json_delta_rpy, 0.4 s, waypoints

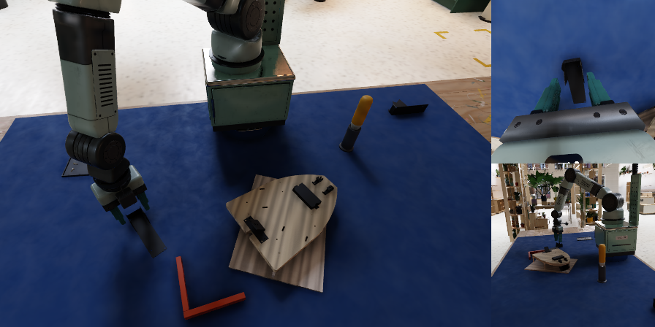R 365 -342 64, 1 -1 -100, -52 86 -2, 52. Camera 740 -129 633, -65 12 -75, 16 99 2

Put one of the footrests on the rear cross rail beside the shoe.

{"arm": {"position": {"x": 0.2, "y": 0.6, "z": -3.7}, "rotation": {"roll": 0.1, "pitch": 0.2, "yaw": -0.2}}}
